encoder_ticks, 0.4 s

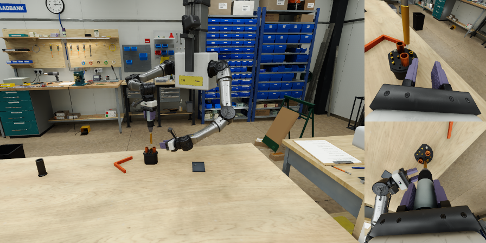R joints 76 14 -82 79 77 -92 -111, 572 -19 307, -1 0 -100, -9 -100 0, 37. L joints 37 25 -64 64 -46 52 -104, 522 43 116, 0 -97 -26, -100 0 0, 32. Torso joints 464. Base. Camera 1534 801 689, -81 -49 -32, -52 86 -1
2917,2210,1111,2946,2921,1004,785,37,2473,2330,1325,2778,1521,2635,870,32,464,0,0,2048

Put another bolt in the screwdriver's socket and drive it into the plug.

2908,2207,1107,2926,2911,1018,770,0,2471,2272,1393,2678,1562,2623,821,32,464,0,0,2048
